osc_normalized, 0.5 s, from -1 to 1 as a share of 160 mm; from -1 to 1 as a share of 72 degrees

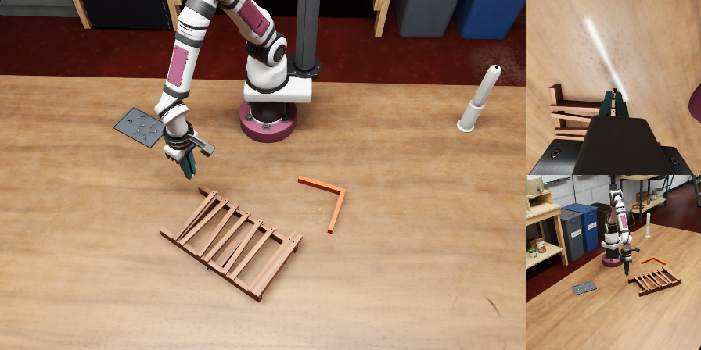R 254 -187 90, 0 1 -100, -84 54 1, 6. Camera 903 62 1084, -55 -5 -84, -6 100 -3

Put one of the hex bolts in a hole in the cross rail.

[0.411, 0.634, -0.002, 0.194, -0.123, -0.001, 0.90]
